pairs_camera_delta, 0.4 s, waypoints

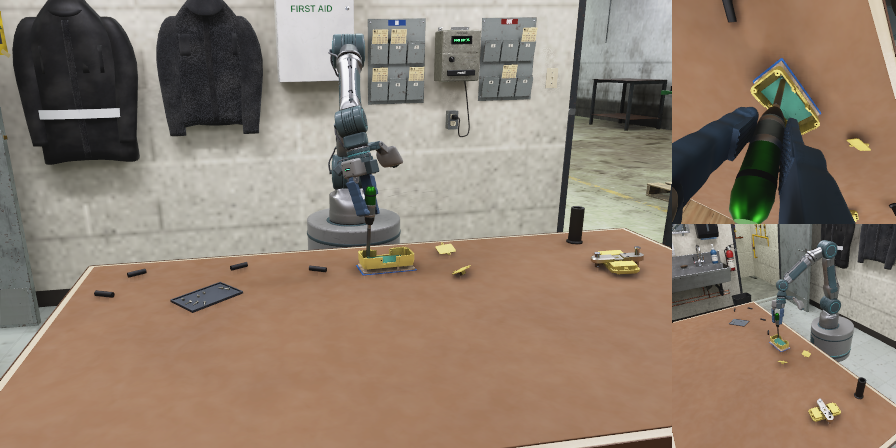R 100 -36 1500, 24 97 8, 67 -22 71, 29. Base. Camera 550, -2 -96 -28

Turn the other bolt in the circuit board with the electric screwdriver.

position x=-3 y=+2 z=+0 rotation rx=+0.3 ry=+0.1 rz=-0.3 grip=-29 | base forward=+0 left=+0 turn_left=+0.0
